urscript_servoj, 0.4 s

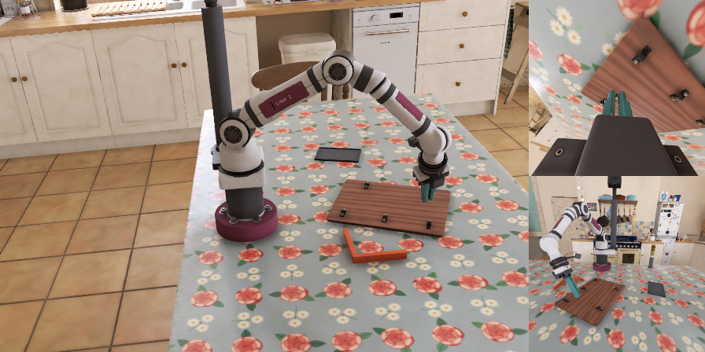R joints 16 53 81 19 62 21, 489 -24 61, 12 45 -89, -96 -17 -22, 6. Camera 45 -1306 819, 1 89 -46, 100 -4 -7
servoj([0.2786, 0.9199, 1.4142, 0.3253, 1.0833, 0.3704])
rq_move(236)

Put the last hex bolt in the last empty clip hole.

servoj([0.4008, 0.9094, 1.4544, 0.2838, 1.0073, 0.8403])
rq_move(255)
